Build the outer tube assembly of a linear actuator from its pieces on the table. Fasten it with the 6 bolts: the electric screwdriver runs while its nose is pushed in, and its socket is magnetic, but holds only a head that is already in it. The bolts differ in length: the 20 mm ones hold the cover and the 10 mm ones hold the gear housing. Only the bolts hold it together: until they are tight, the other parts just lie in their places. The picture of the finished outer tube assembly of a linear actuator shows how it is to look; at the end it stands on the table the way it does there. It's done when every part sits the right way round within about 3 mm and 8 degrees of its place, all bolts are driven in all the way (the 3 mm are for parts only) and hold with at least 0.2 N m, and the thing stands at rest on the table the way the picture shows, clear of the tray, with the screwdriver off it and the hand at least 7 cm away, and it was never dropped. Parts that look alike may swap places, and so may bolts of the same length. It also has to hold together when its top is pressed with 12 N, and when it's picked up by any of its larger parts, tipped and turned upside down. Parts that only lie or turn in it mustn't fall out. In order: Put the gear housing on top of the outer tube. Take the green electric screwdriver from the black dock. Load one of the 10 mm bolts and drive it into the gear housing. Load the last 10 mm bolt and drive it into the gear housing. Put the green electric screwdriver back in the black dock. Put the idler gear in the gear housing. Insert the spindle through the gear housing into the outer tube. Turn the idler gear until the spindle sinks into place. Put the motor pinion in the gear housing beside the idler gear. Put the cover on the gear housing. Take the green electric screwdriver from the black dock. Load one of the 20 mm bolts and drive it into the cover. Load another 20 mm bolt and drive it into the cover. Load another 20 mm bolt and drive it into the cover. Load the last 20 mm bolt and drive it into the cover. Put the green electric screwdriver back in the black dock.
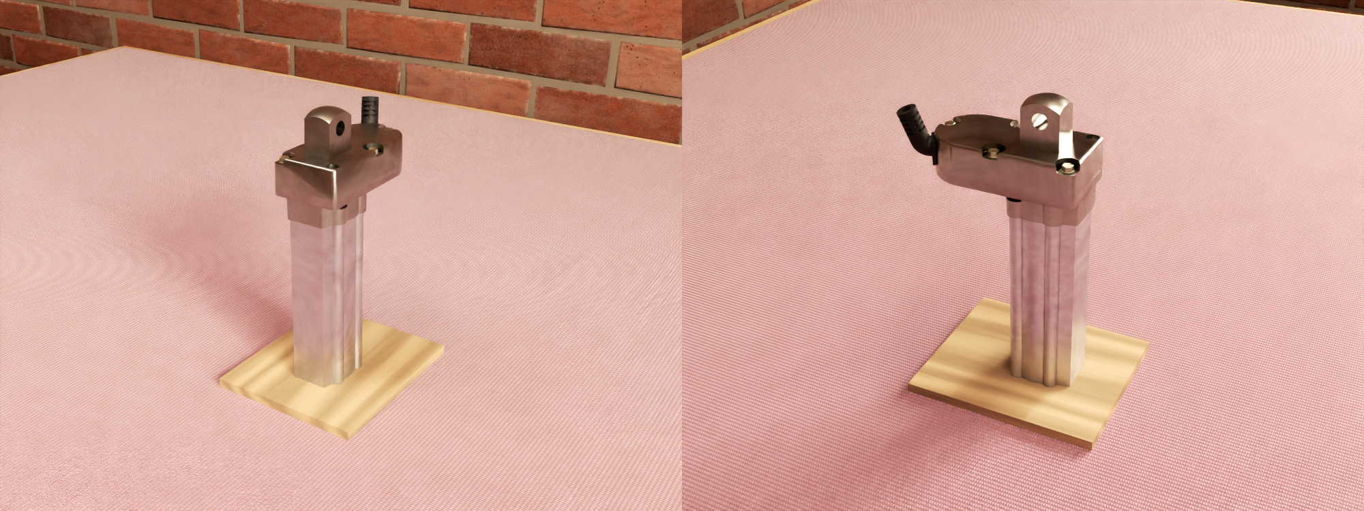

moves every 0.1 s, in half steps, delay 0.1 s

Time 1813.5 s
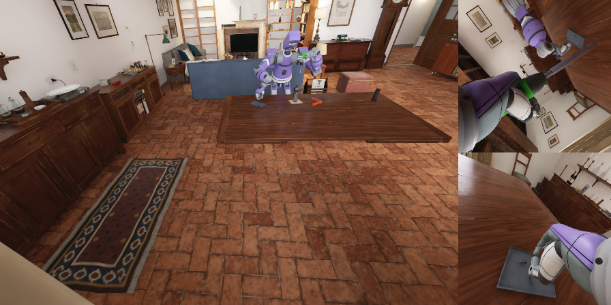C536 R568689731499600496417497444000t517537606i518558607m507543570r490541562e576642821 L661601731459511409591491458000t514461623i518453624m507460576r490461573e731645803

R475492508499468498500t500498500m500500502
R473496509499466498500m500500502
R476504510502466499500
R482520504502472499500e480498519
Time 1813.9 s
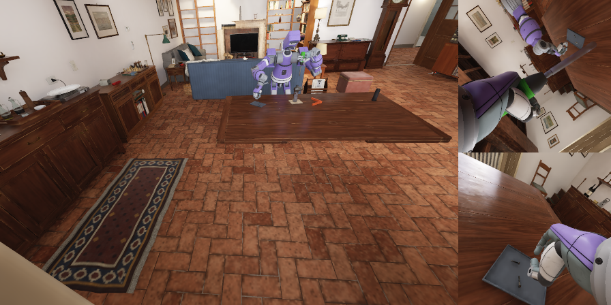C536 R563688733501600496433498426002t517534606i518560608m507543574r490540566e568642827 L661601731459511409591491458000t514461623i518453624m507460576r490461573e731645803

R491534500499480498500
R500536496499488498500
R504532496
R504520496
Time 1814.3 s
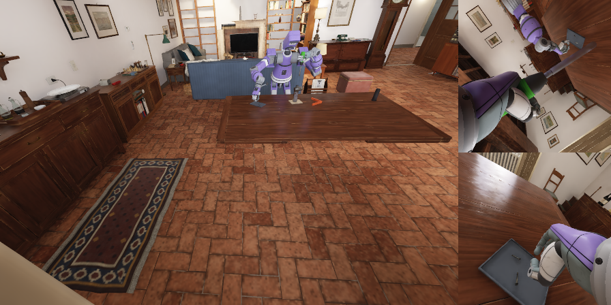C536 R562695733502600497443499418002t517534606i518560608m507543574r490540566e566643830 L661601731459511409591491458000t514461623i518453624m507460576r490461573e731645803

R502506499
hold
hold
hold
hold
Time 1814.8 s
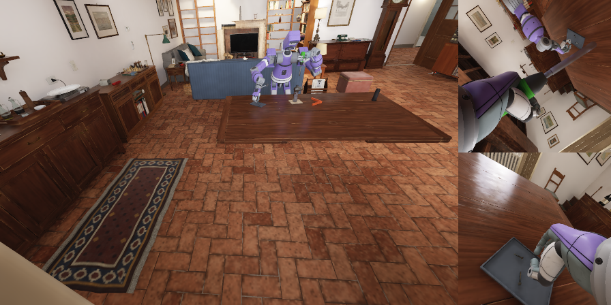C536 R562697732502600497443499418002t517534606i518560608m507543574r490540566e567644829 L661601731459511409591491458000t514461623i518453624m507460576r490461573e731645803

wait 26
Lt507474488
hold
hold
Lt508474488
hold
hold
hold
hold
hold
hold
hold
hold
hold
hold
hold
hold
hold
Lt509474488
hold
hold
hold
hold
hold
hold
hold
R507506496500504500500
R515514490500506500500
R524524486502508499500
R526530485502508499500
R519528488500506500500
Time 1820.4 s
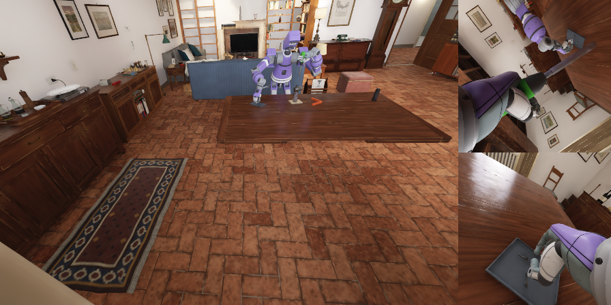C536 R565699731503600497440499420002t517534606i518560608m507543574r490540566e570645827 L661601731459511409591491459000t514461623i518453624m507460576r490461573e731645803

R507520496
R500512500
hold
hold
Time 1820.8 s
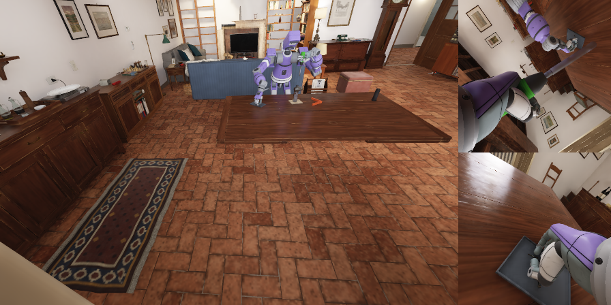C536 R567704729503600497438500422002t517534606i518560608m507543574r490540566e573647825 L661601731459511409591491458000t514461623i518453624m507460576r490461573e731645803

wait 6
R500502500
hold
R500504500
R500504500
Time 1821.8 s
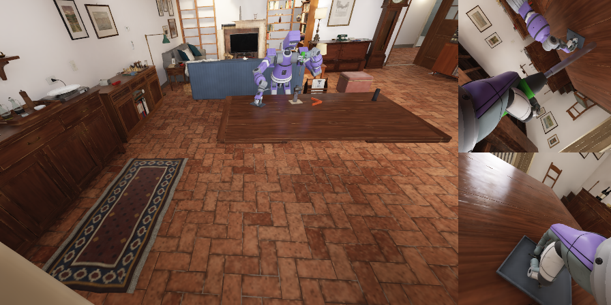C536 R567704729503600497438499422002t517534606i518560608m507543574r490540566e573647825 L661601731459511409591491458000t514461623i518453624m507460576r490461573e731645803

R501506502
hold
Ri500501501
Rt500502501i500499501
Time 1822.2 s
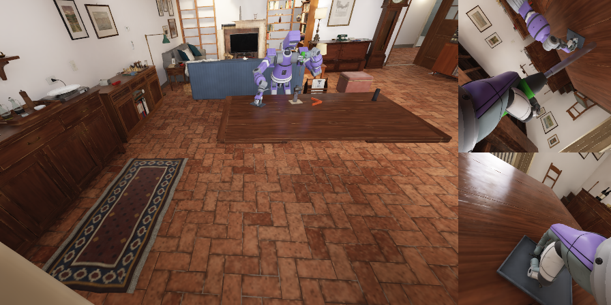C536 R568705729503600497438499422002t517534606i518559607m507543574r490540566e573647825 L661601731459511409591491458000t514461623i518453624m507460576r490461573e731645803

Rt500502500i500499500m500500499
Rt501504498i501497498m500500497r500500497
Ri501497498
Rm500500497r500500497
R500502500t500501500m500500497r500500497
Rt500501500m500500497r500500497
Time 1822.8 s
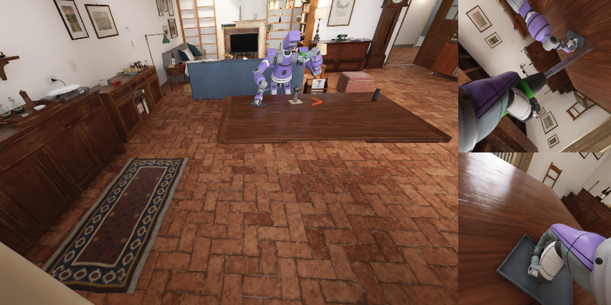C536 R567705729503600497438499422000t518539604i519556605m507543571r490540563e573647825 L661601731459511409591491458000t514461623i518453624m507460576r490461573e731645803

R500496500i500499501m500500497 Li505524487
R500498500t500501500m500500497r500501497
R500506500t500501500i500498500m500500497
R500508500t500502500i500498500m500500497r500501498
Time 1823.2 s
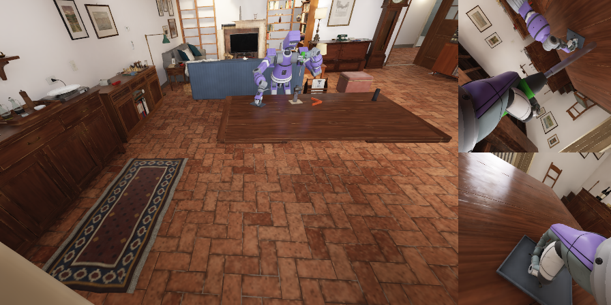C536 R567705729503600497438499422000t518539604i519555606m507543567r490541559e573647825 L661601731459511409591491458000t514460623i517452624m507460576r490461573e731645803

R500498500m500501498r500501498
Rm500501498
Rt500502500i500498500m500501499r500501499 Li505525486
hold
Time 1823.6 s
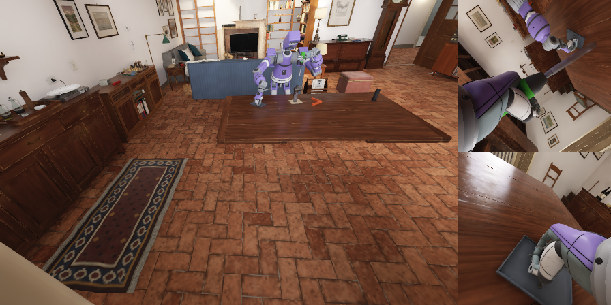C536 R567705729503600497438499422000t518540605i519554606m507544564r490542557e574647825 L661601731459511409591491458000t514460623i517452624m507460576r490461573e731645803

Ri500498499
Ri501497499
hold
hold
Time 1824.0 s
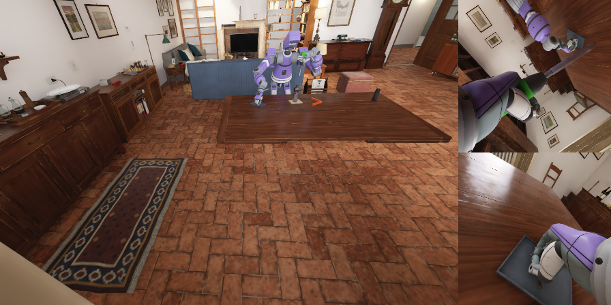C536 R567705729503600497438499422000t518541605i519554607m507544564r490543556e574647825 L661601731459511409591491458000t514461623i518453624m507460576r490461573e731645803

Rt500503499
hold
hold
hold
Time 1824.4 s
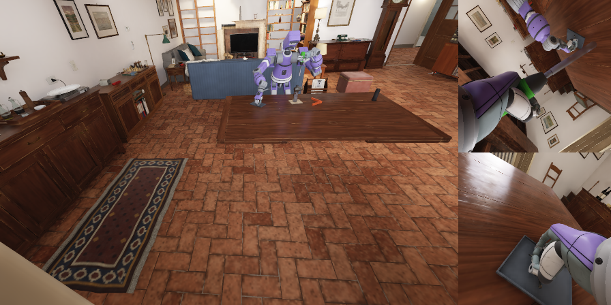C536 R567705729503600497438499422000t518541605i520554607m507544564r490543556e574647825 L661601731459511409591491458000t514461623i518453624m507460576r490461573e731645803

hold
R500502500i500497498
hold
hold
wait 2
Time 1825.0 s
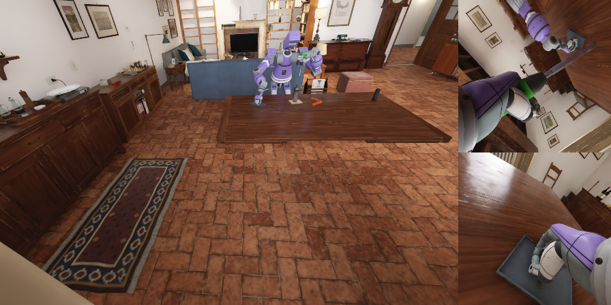C536 R567705729503600497438499422000t518541605i519554607m507544564r490543556e574647825 L661601731459511409591491458000t514461623i518453624m507460576r490461573e731645803

hold
hold
Re509522505
hold
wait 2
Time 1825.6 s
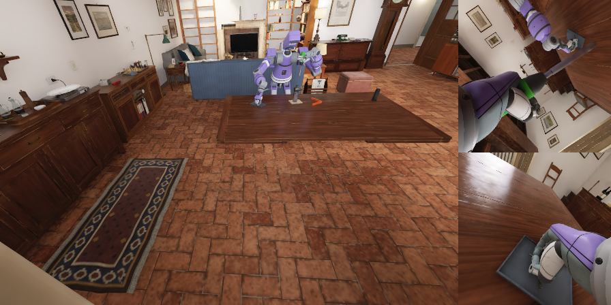C536 R567705729503600497438500422000t518541605i519554607m507544564r490543556e575650825 L661601731459511409591491458000t514461623i518453624m507460576r490461573e731645803

hold
Rt500502500
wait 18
Ri501496498
hold
hold
